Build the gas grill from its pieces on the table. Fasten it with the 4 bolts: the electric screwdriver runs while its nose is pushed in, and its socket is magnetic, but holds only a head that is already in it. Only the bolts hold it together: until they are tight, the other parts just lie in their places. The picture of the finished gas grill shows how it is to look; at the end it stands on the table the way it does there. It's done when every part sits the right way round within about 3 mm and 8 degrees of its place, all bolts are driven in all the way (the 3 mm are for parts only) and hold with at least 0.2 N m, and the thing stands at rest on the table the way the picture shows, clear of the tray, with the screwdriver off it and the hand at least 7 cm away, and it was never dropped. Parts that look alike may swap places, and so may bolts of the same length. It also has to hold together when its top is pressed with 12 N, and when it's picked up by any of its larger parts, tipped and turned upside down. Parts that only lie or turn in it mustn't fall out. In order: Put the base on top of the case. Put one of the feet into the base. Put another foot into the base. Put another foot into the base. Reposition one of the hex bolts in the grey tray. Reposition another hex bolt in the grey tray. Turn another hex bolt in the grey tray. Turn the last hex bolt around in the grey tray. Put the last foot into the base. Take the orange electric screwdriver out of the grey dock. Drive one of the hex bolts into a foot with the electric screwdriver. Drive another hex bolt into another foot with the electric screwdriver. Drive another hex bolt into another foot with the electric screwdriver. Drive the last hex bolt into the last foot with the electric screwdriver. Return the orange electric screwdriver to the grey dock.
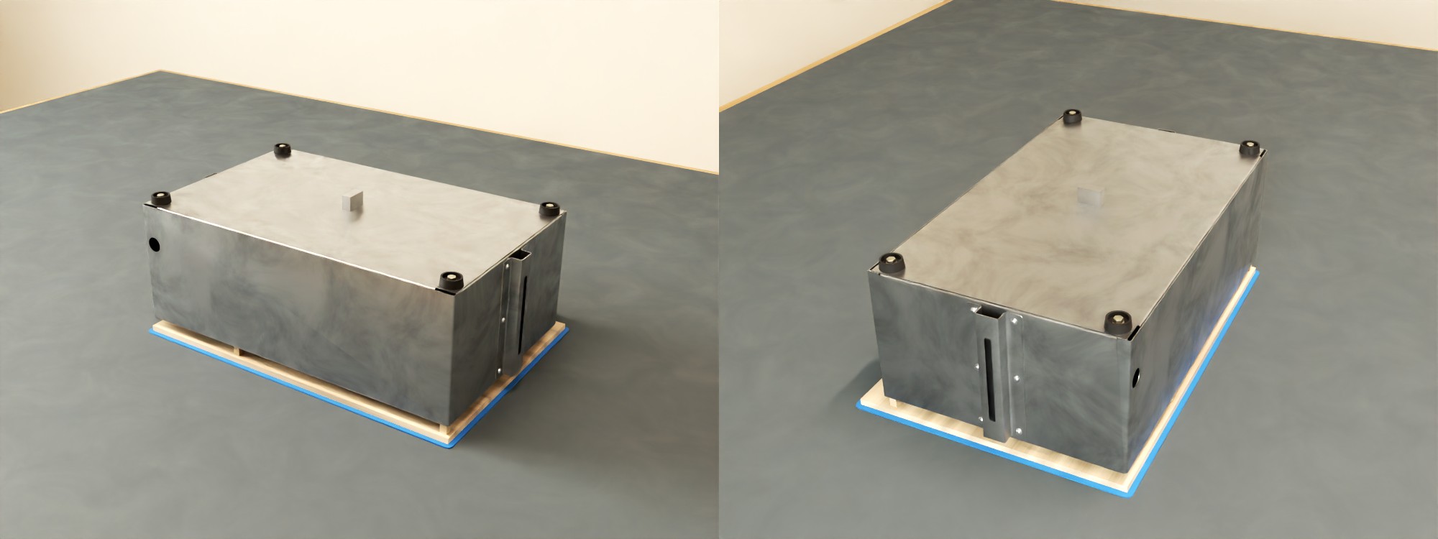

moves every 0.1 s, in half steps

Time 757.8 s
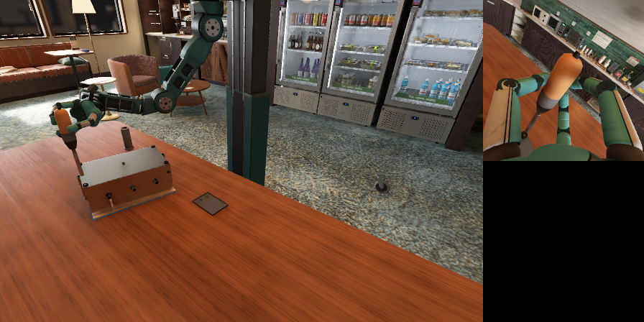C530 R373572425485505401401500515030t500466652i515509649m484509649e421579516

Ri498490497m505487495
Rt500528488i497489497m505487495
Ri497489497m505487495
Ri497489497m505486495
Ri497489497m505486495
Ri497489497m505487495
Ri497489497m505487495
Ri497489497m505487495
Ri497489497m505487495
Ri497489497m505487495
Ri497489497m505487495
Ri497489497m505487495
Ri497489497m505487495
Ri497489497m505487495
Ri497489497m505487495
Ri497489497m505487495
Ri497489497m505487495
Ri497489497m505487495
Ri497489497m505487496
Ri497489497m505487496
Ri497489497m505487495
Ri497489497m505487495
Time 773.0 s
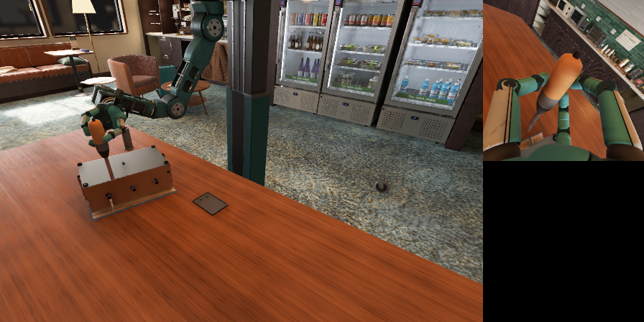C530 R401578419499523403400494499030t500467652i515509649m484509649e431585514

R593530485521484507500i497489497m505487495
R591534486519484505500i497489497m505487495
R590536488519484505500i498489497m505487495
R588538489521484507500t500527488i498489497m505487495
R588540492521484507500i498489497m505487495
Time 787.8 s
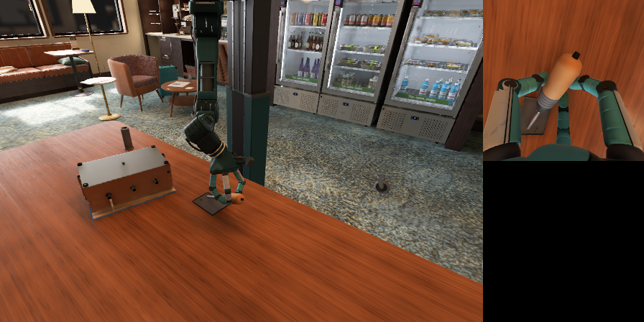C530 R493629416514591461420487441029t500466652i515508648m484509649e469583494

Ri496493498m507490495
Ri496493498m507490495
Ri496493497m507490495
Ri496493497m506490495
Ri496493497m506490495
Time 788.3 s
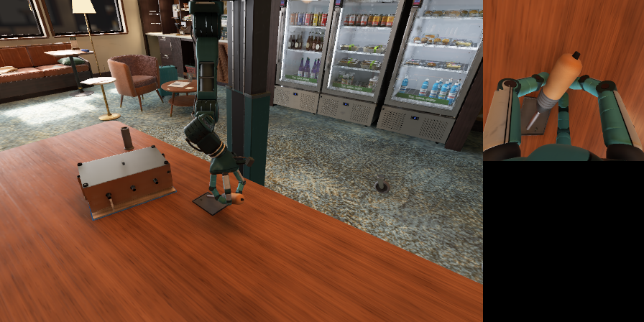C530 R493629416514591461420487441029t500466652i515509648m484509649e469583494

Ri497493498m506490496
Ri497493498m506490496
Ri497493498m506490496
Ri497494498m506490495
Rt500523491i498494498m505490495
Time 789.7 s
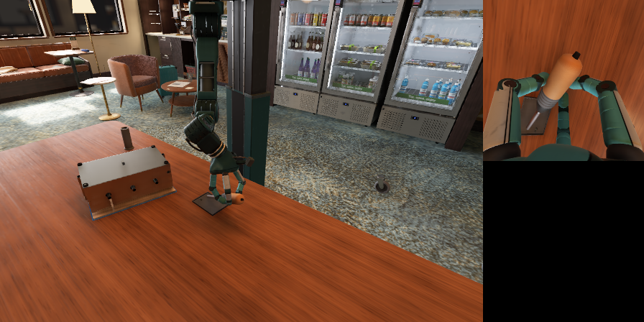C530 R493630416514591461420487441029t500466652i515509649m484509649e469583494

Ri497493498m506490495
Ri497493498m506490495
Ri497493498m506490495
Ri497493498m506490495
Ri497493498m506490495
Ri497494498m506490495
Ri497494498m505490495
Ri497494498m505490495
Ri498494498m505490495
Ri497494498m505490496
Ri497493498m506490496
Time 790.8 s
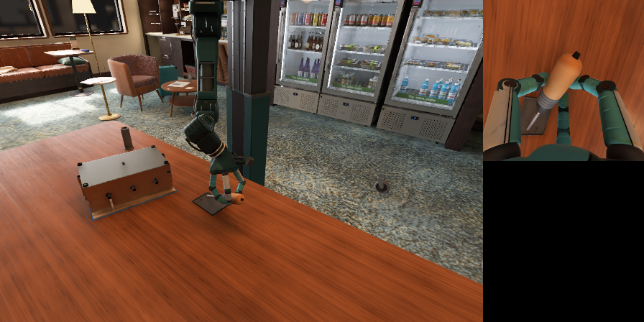C530 R493630416514591461420487441029t500466652i515509648m484509649e469583494

Rt500525490i497493498m506489496
Ri497493498m506489495
Ri497493498m506489495
Rt500524490i498494498m505490495
Rt500523491i498494499m505490496
Ri498494499m504490496
Ri499494499m504490496
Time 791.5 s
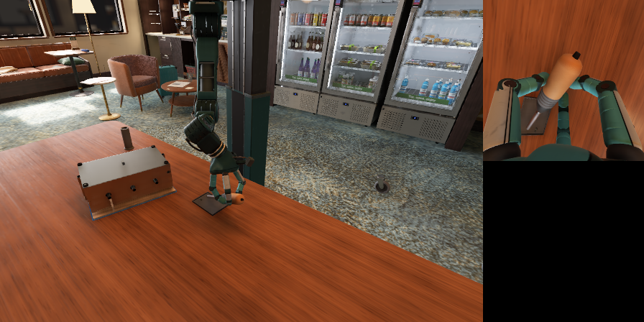C530 R493629416514591461420487441029t500466652i515509649m484509649e469583494

Ri499494498m504490496
Rt500522491i499494498m504491496
Ri499495499m503491497
Ri499495499m504491496
Rt500523491i498494499m505490496
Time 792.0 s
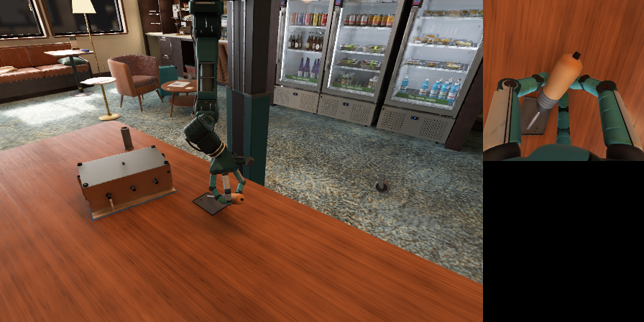C530 R493630416514591461420487441030t500466652i515509649m484509649e469583494

Ri498494498m505490495
Ri498494499m505490496
Ri498494499m505490496
Ri499494499m504490496
Ri499494498m504490496
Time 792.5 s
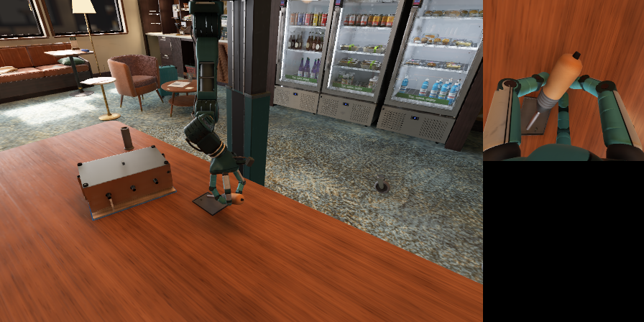C530 R493629416514591461420487441030t500466652i515509649m484509649e469583494

Rt500522491i499494498m504490496
Ri500495499m503491497
Ri500495499m503490496
Rt500523491i499494499m504490496
Ri498494499m505490496
Ri498494498m505489495
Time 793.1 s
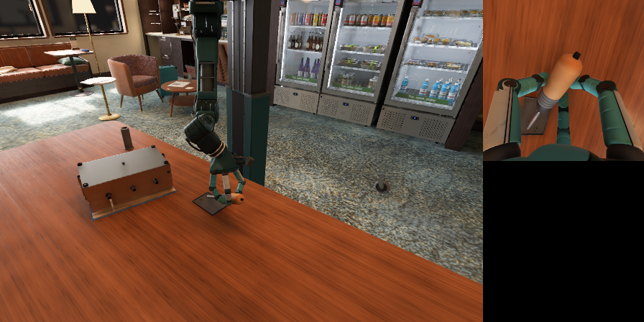C530 R493630416514591461420487441030t500466652i515509649m484509649e469583494

Ri498494498m505490495
Ri498494499m505490496
Ri499494499m504490496
Ri498494499m505490496
Ri498494498m505490495
Ri499494499m504490496
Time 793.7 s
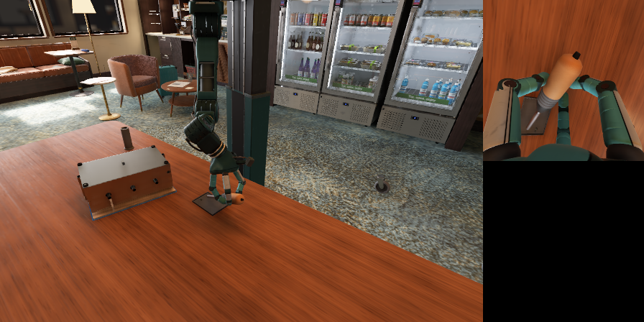C530 R493629416514591461420487441029t500466652i515509649m484509649e469583494

Ri499494499m504490496
Ri499494499m504490496
Ri499494499m504490496
Ri499494498m503490496
Ri499494498m503490496
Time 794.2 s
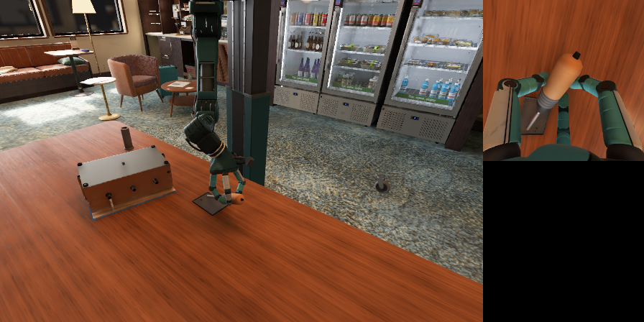C530 R493629416514591461420487441030t500466652i515509649m484509649e469583494

Rt500522491i499495499m503490496
Rt500523491i499494499m504490496
Rt500524490i497493498m506489495
Rt500525490i497493498m506489495
Ri497493498m506489495
Ri498493498m505489495
Rt500524490i498494498m505489496
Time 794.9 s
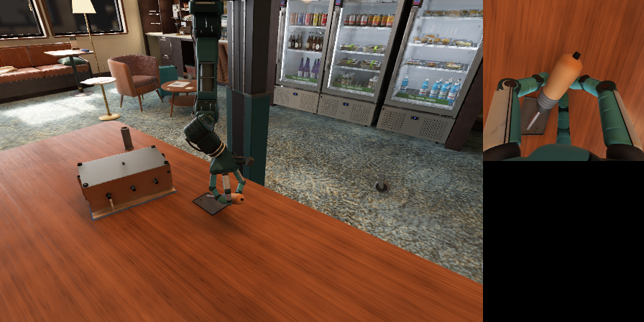C530 R493630416514591461420487441029t500466652i515509649m484509649e469583494

Ri498494498m505489496
Ri498494499m505489496
Ri498494498m505489495
Ri498494498m505489495
Ri498494499m505489496
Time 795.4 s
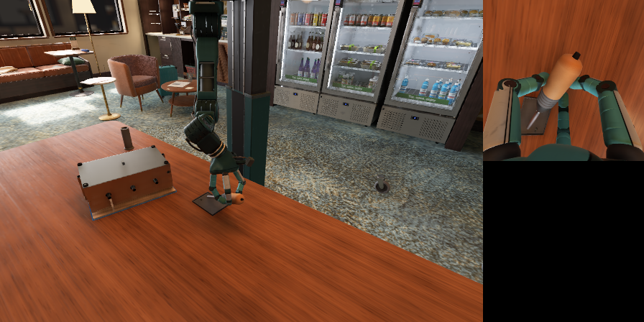C530 R493629416514591461420487441029t500466652i515509648m484509649e469583494

Ri499494499m504490496
Ri498494499m505489496
Ri498494499m505489496
Rt500523491i499494499m504490496
Ri499494499m504490496
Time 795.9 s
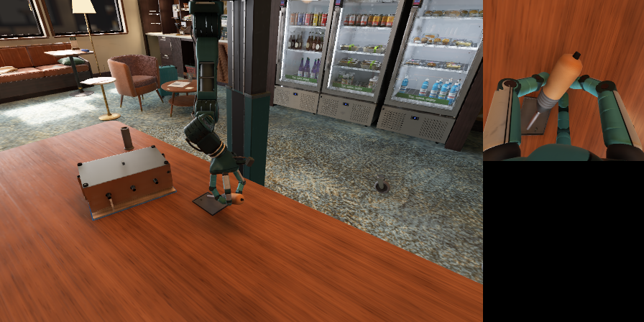C530 R493630416514591461420487441030t500466652i515509649m484509649e469583494

Rt500522491i500495499m503490496
Rt500522492i500495499m503490497
Rt500521492i500495499m502491497
Ri500495499m502491497
Ri501495499m502490497
Ri500495500m502490497
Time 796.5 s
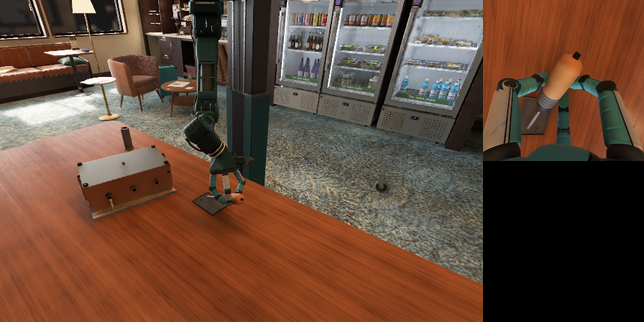C530 R493630416514591461420487441030t500466652i516509649m484509649e469583494

Ri500495499m503490496
Rt500522491i499495499m503490496
Ri499495498m503490496
Ri500495499m503490496
Rt500523491i499495499m504490496
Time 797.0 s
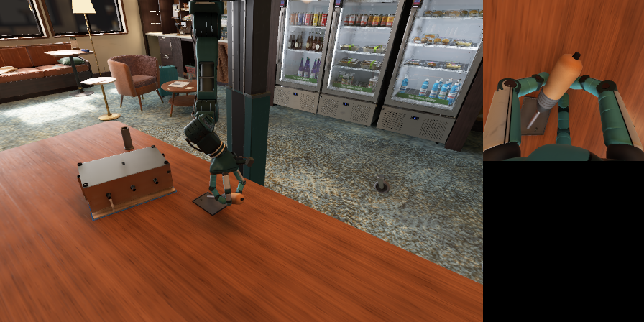C530 R493629416514591461420487441030t500466652i515509649m484509649e469583494

Rt500524490i498494498m505489495
Ri497494498m506489495
Ri497494498m505489495
Rt500525490i497494498m506489495
Ri497494498m506488495
Ri497494498m506488495
Ri497494498m506489495
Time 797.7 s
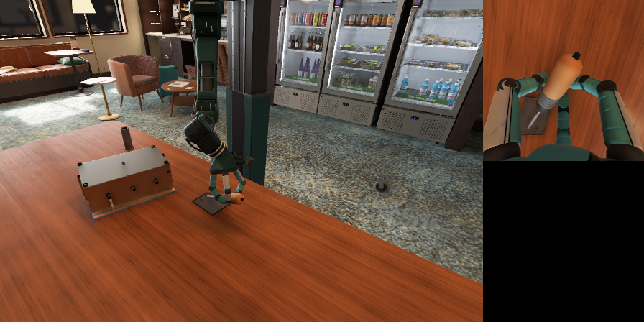C530 R493629416514591461420487441029t500466652i515509648m484509649e469583494

Ri497494498m505489495
Ri497494499m505489496
Ri498494499m505489496
Ri498494499m505489496
Rt500524490i498494498m505489495
Ri499494499m504489496
Rt500523491i499495499m503489496
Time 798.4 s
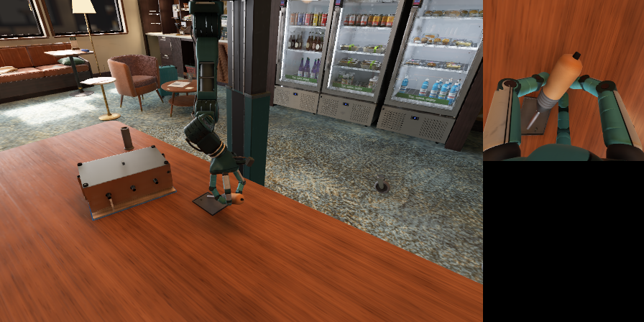C530 R493630416514591461420487441030t500466652i515509649m484509649e469583494

Ri500495499m503490496
Rt500522491i500495499m503490496
Ri500495499m503490496
Rt500523491i499495499m503490496
Ri498494499m504489496
Rt500524490i498494498m505489495
Ri498494498m505489496
Ri498494498m504489496
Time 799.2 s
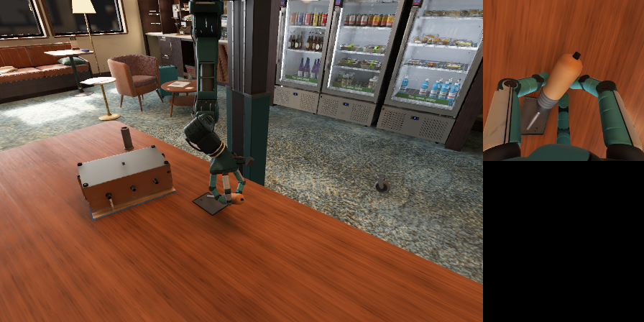C530 R493629416514591461420487441030t500466652i515509649m484509649e469583494

Ri499494499m504489496
Ri498494499m505489496
Ri498494499m505489496
Ri498494499m504489496
Ri499494499m504489496
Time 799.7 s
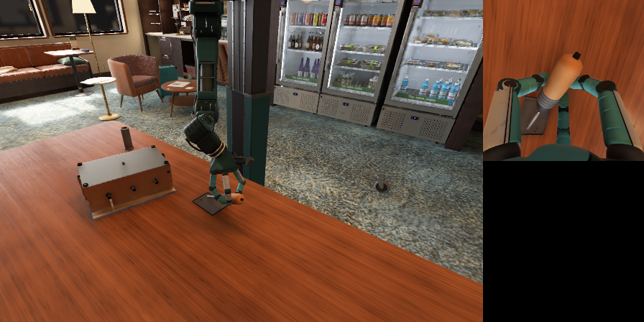C530 R493630416514591461420487441030t500466652i515509649m484509649e469583494

Rt500523491i499495499m503489496
R500490500t500522492i500495499m503490497
R498480501i500495499m502490497
R492464506496502498500i500495499m502490497
R480452513492506496500t500521492i500496499m502490497
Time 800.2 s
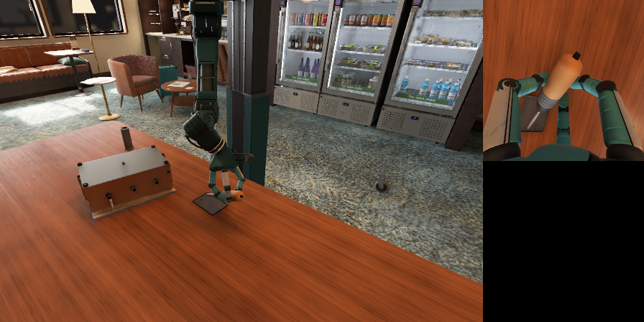C530 R492625416514590460420487442030t500466652i516509649m484509649e468583494

R464448526485510494500i500496500m502490497
R449448538478516489500i500495500m503490497
R442450546474516487500t500522491i500495499m503490496
R442450546472516487500t500522492i500495499m503490497
R444448545472516487500t500521492i500496499m502490497
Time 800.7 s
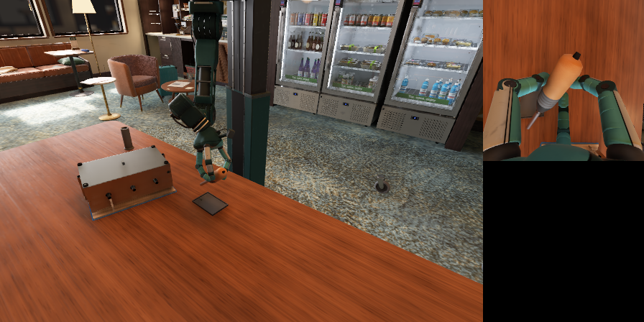C530 R479611426516578440411485456030t500466652i516509649m484509649e463592511

R444446545473516488500i500496499m502490497
R442444546473516488500i500496499m503490496
R440444547473516488500t500522491i500495499m503490496
R440442547474518490500i499495499m504490496
R440442547477520490500t500524491i498494499m505489496
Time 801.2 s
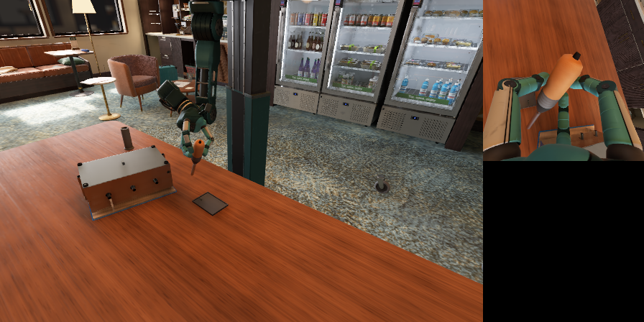C530 R462595438513558420404487474030t500466652i516509649m484509649e462596529

R443442548477520490500t500524490i497494498m505489495
R446444551477520490500i497494498m505489495
R447446552475520491500i498494498m505489495
R444448552474520493500i498494498m504489496
R445454549474520493500i498494498m505489496
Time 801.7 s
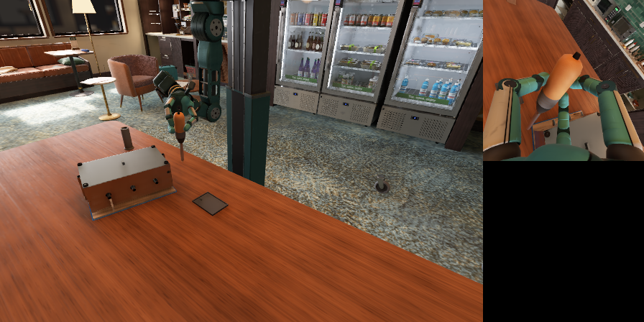C530 R447579452502537407400492495029t500467652i515509649m484509649e466598540

R445460544471520492500i497494498m505489496
R443468538469518494500i497494498m505489496
R438478534471516495500i497494498m505489495
R447496527476514496500i497494498m505489495
R462516517483510495500i497494498m505489495
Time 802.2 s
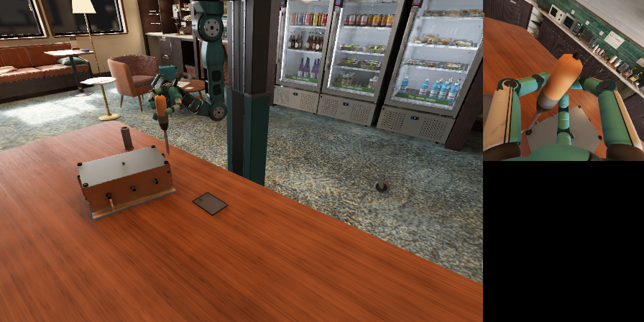C530 R431572462488512401401499512029t500467652i515509649m484509648e473597544

R478524507490506497500t500525490i497494498m505489496
R491522502i497494498m505489496
R500516500i497494498m505489496
Ri497494498m505489496
Ri497494498m505489496
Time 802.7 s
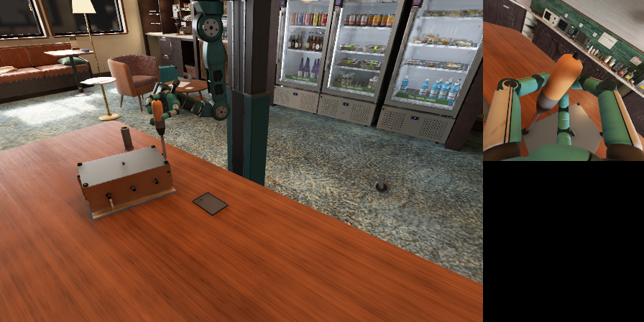C530 R428576463486508401401500514029t500467652i515509649m484509649e476597544

Ri497494498m505489496
Ri497494498m505489496
Ri497494498m505489496
Ri497494498m505489496
Rt500524490i497494498m505489496
Ri497494498m505489496
Ri497494498m505489496
Ri497494498m505489496
Ri497494498m505489496
Rt500525490i497494498m505489496
Ri497494498m505489496
Ri497494498m505489496
Ri497494498m505489496
Ri497494498m505489496
Rt500524490i497494498m505489496
Ri497494498m505489496
Ri497494498m505489496
Ri497494498m505489496
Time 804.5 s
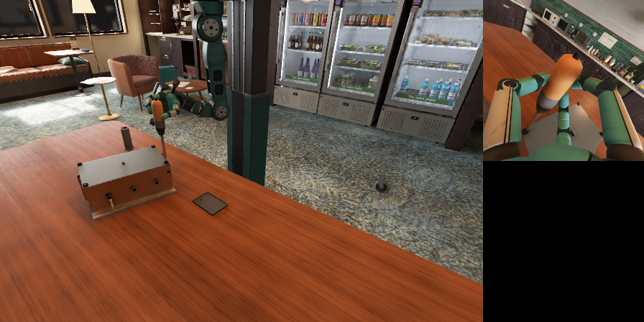C530 R428576463486508401401500514029t500467652i515509649m484509649e475597544

Ri497494498m505489496
Ri497494498m505489496
Ri497494498m505489496
Ri497494498m505489496
Ri497494498m505489496
Ri497494498m505489496
Ri497494498m505489496
Ri497494498m505489496
Ri497494498m505489496
Ri497494498m505489496
Ri497494498m505489496
Ri497494498m505489496
Ri497494498m505489496
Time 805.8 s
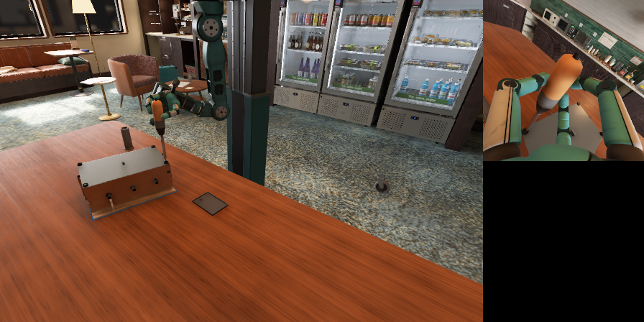C530 R428576463486508401401500514029t500467652i515509649m484509649e475597544

Ri497494498m505489496
Ri497495498m505489496
Ri497495498m505489496
Ri497495498m505489496
Ri497495498m505489496
Ri497495498m505489496
Ri497495498m505489496
Ri497495498m505489496
Ri497495498m505489496
Ri497495498m505489496
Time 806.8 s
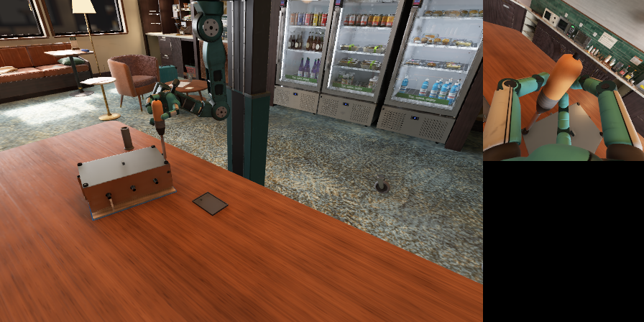C530 R428576463486508401401500514029t500467652i515509649m484509649e475597544

Ri497495498m505489496
Ri497495498m505489496
Ri497495498m505489496
Ri497495498m505489496
Ri497495498m505489496
Ri497495498m505489496
Ri497495498m505489496
Ri497495498m505489496
Ri497495498m505489496
Ri497495498m505489496
Ri497495498m505489496
Ri497495498m505489496
Ri497495498m505489496
Ri497495498m505489496
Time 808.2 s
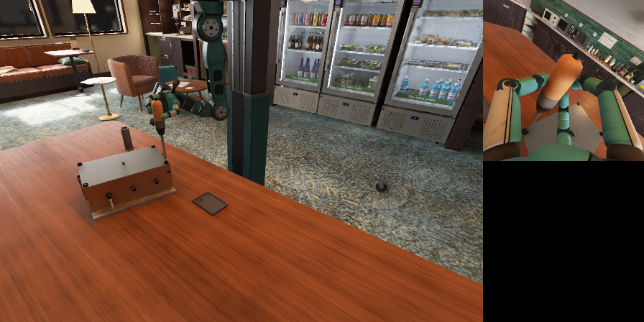C530 R428576463486508401401500514029t500467652i515509649m484509649e475597544

Ri497495498m505489496
Ri497495498m505489496
Ri497495498m505489496
Ri497495498m505489496
Ri497495498m505489496
R500502503i497495498m505489496
R501504504i497495498m505489496
R502504503i497495498m505489496
R501504502i497495498m505489496
Ri497495498m505489496
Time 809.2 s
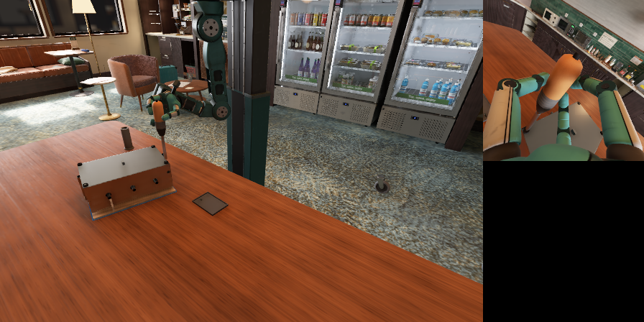C530 R428577463486508401401500514029t500467652i515509649m484509649e476597545

Ri497495498m505489496
Ri497495498m505489496
Ri497495498m505489496
Ri497495498m505489496
Ri497495498m505489496
Ri497495498m505489496
Ri497495498m505489496
Ri497495498m505489496
Ri497495499m505489496
Ri497495499m505489496
Ri497495498m505489496
Ri497495498m505489496
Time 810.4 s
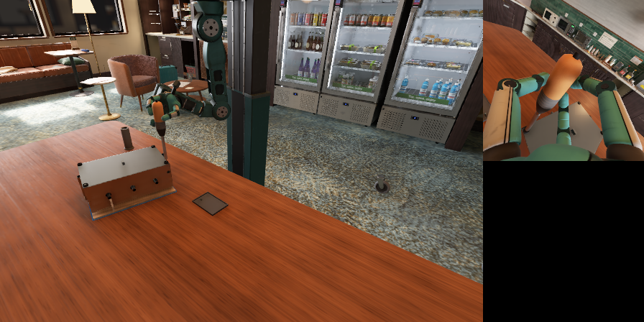C530 R428578463486508401401500514030t500467652i515509649m484509649e476597545

Ri498495498m504490496
Rt500523491i498495499m504490497
Ri498495499m504490497
Ri498495499m504490497
Ri498495499m504490497
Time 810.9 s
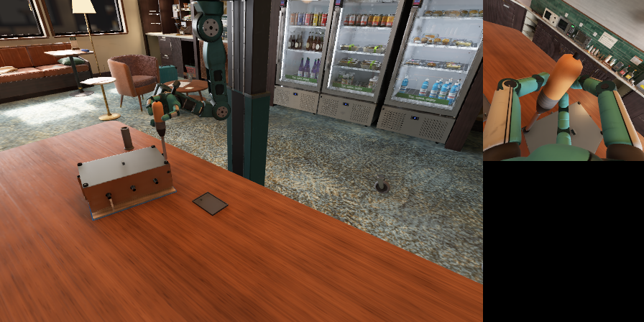C530 R428578463486508401401500514030t500467652i516509649m484509649e476597545

Ri499495498m504491496
Rt500522492i499496499m503491497
Ri499496499m503491497
Ri499496499m503491497
Ri499496499m503491497
Ri499496499m503491497
Ri499496499m503491497
Ri499496499m503491497
Ri499496499m503491497
Ri499496499m503491497
Ri499496499m503491497
Ri499496499m503491497
Ri499496499m503491497
Ri499496499m503491497
Ri499496499m503491498
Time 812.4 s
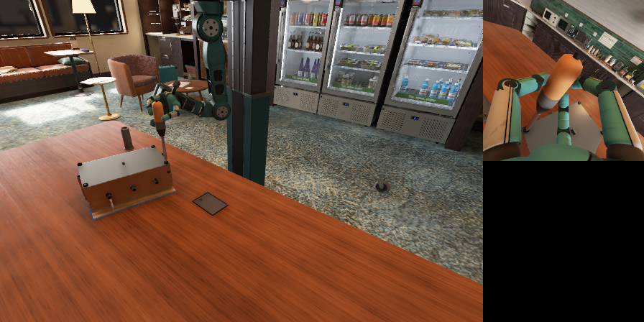C530 R428578463486508401401500514030t500467652i516509649m484509649e476597545

Ri499496499m503491498
Ri499496499m503491497
Ri499496499m503491497
Rt500521492i499496499m503492497
Ri500496499m502492497
Ri500497499m502492497
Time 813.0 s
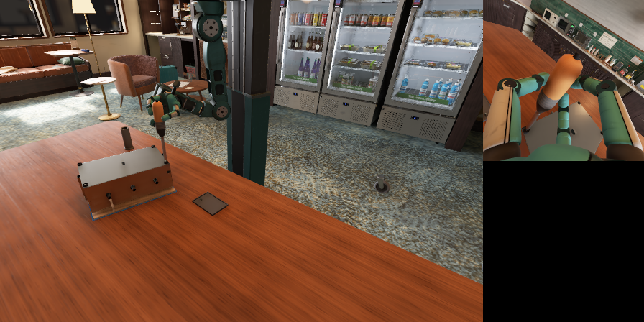C530 R428578463486508401401500514030t500467652i516509649m484509649e476597545

Ri500497499m502492497
Ri499496499m503491497
Rt500524491i496494498m506490496
Rt500524490i495494497m507490495
Ri495494497m507490495
R500500500i496495498m506490496
R500502500i497495498m505490496
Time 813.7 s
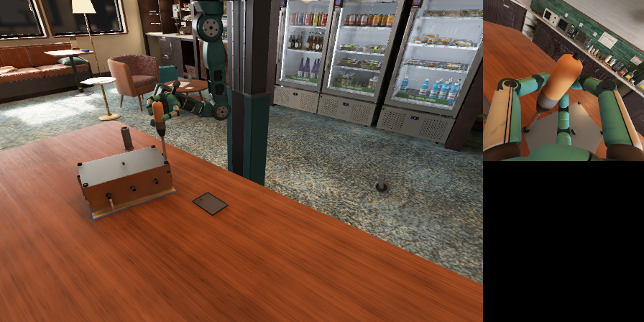C530 R428578463486508401401500514029t500467652i515509649m484509649e476597545

R500504500i497495498m505490496
Ri497495498m505490496
Ri497495498m505490496
R500500500i497495498m505490496
Ri497495498m505490496
R500500503i497495498m505490496
Ri497495498m505490496
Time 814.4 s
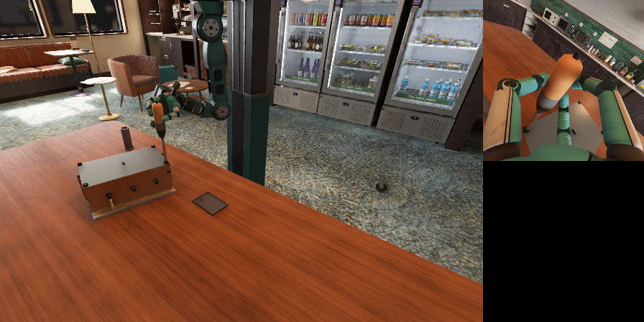C530 R428579463486508401401500514030t500467652i515509649m484509649e477597545

Ri497495498m505490496
R498500501i497495498m505490496
R498502501i497495498m505490496
R500502500i497495498m505490496
Ri497495498m505490496
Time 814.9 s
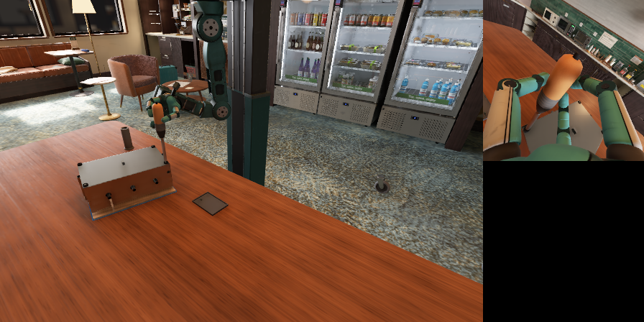C530 R428579463486508401401500514030t500467652i515509649m484509649e477597545

R503500500i497495498m505490496
R503502500i497495498m505490496
R500502500i497495498m505490496
Ri497495498m505490496
Ri497495498m505490496
Ri497495498m505490496
Ri497495498m505490496
Ri497495498m505490496
Ri497495498m505490496
Ri497495498m505490496
Ri497495498m505490496
Ri497495498m505490496
Ri497495498m505490496
Ri497495498m505490496
Ri497495498m505490496
Ri497495498m505490496
Ri497495498m505490496
Ri497495498m505490496
Ri497495498m505490496
Ri497495498m505490496
Ri497495498m505490496
Ri497495498m505490496
Ri497495498m505490496
Ri497495498m505490496
Ri497495498m505490496
Ri497495498m505490496
Ri497495498m505490496
Ri497495498m505490496
Ri497495498m505490496
Ri497495498m505490496
Ri497495498m505490496
Ri497495498m505490496
Ri497495498m505490496
Ri497495498m505490496
Ri497495498m505490496
Ri497495498m505491496
Ri497495498m505491496
Ri497495498m505491496
Ri497495498m505490496
Ri496495498m505490496
Ri496495498m505490496
Ri496495498m505490496
Ri496495498m505491496
Ri497495498m505491496
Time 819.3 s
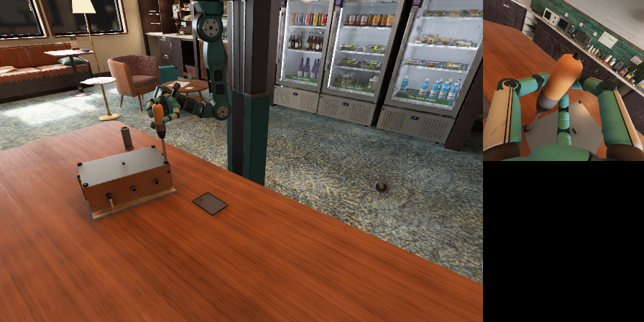C530 R428580463486508401401500514030t500467652i516509649m484509649e477597545

Ri497495498m505491496
Ri497495498m505491496
Ri497495498m505491496
Ri497495498m505491496
Ri496495498m505491496
Ri496495498m505491496
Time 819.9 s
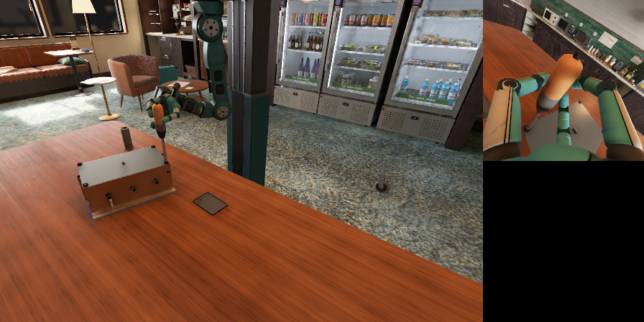C530 R428580463486508401401500514030t500467652i516509649m484509649e477597545

Ri496495498m505491496
Ri497495498m505491496
Ri497495498m505491496
Ri497495498m505491496
Ri497495498m505491496
Ri497495498m505491496
Ri496495498m505491496
Ri496495498m505491496
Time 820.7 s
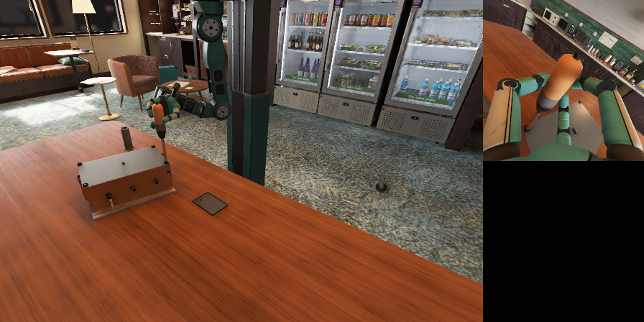C530 R428580463486508401401500514030t500467652i516509649m484509649e477597545

Ri496495498m505491496
Ri497495498m505491496
Ri497495498m505491496
Ri497496498m505491496
Ri497496498m505491496
Ri496496498m505491496
Ri496495498m505491496
Ri496495498m505490496
Ri496495498m505490496
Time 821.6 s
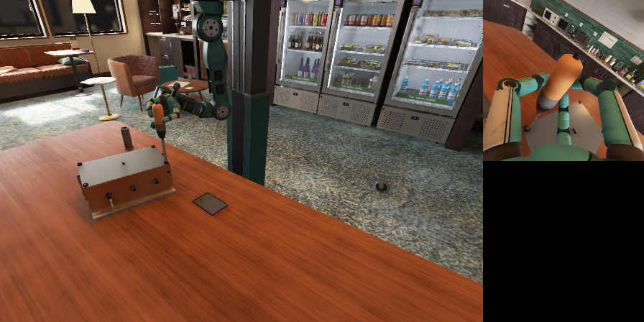C530 R428580463486508401401500514030t500467652i516509649m484509649e477597545

Ri496495498m505491496
Ri496495498m505491496
Ri496495498m505491496
Ri496495498m505491497
Ri496495498m505491497
Ri496495498m505491497
Ri496496498m505491496
Ri497496498m504491496
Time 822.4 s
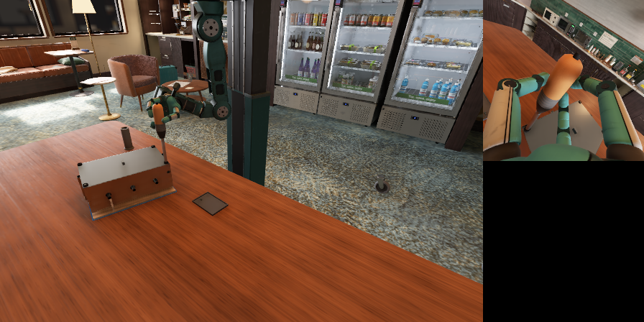C530 R428580463486508401401500514030t500467652i516509649m484509649e477597545

Rt500523491i497496499m504491497
Ri497496499m504492497
Ri497496499m504492497
Ri497496498m504492497
Rt500522491i498496498m504492497
Rt500521492i498497499m503492498
Ri498497499m503492497
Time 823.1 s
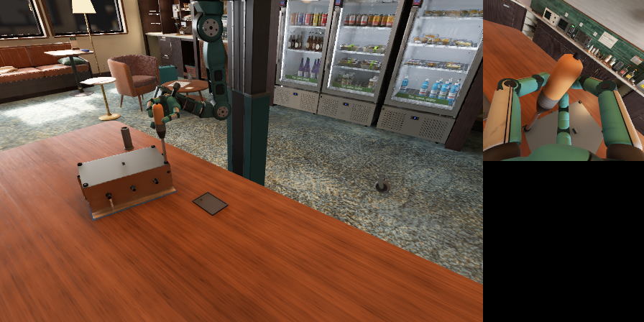C530 R428580463486508401401500514030t500467652i516509649m484509649e477597545

Rt500522492i498496499m504492497
Ri498496499m504492497
Ri498496499m504492497
Ri498497499m503492497
Rt500521492i498497499m503493497
Ri498497499m503493497
Ri498497499m503493498
Ri498497499m503493498
Ri498496498m504492497
Ri498496499m504492497
Ri498497499m504492497
Ri498497499m504492497
